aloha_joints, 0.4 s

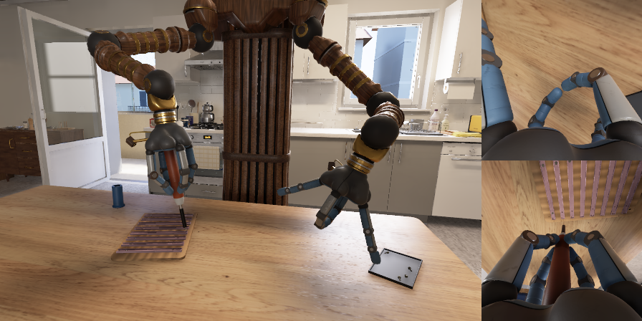R joints 36 79 -111 94 78 -61 -81, 684 -95 180, 5 16 -99, -80 59 6, 22, tips 0 -20 179, 21 -1 178, 1 21 177, -21 1 177. L joints 67 47 -90 84 71 -77 -10, 657 304 92, 2 -42 -91, -90 38 -20, 5, tips 0 13 162, 145 0 158, 0 -12 162, -144 0 159. Torso joints 495. Base. Camera 1362 241 408, -96 -21 -20, -22 98 1
[1.162, 0.821, -1.569, 1.465, 1.232, -1.347, -0.172, 0.03, 0.000, 0.013, 0.162, 0.145, 0.000, 0.158, 0.000, -0.012, 0.162, -0.144, 0.000, 0.159, 0.626, 1.373, -1.941, 1.648, 1.361, -1.063, -1.411, 0.11, 0.000, -0.020, 0.179, 0.021, -0.001, 0.178, 0.001, 0.021, 0.177, -0.021, 0.001, 0.177, 0.495, 0.000, 0.000, 0.000]

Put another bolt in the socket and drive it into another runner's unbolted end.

[1.149, 0.905, -1.609, 1.354, 1.178, -1.334, -0.390, 0.03, 0.000, 0.013, 0.162, 0.145, 0.000, 0.158, 0.000, -0.012, 0.162, -0.147, 0.000, 0.157, 0.503, 1.392, -1.990, 1.565, 1.317, -1.144, -1.389, 0.03, 0.001, 0.008, 0.161, -0.022, -0.001, 0.145, 0.000, -0.019, 0.147, 0.017, 0.001, 0.149, 0.496, 0.000, 0.000, 0.000]
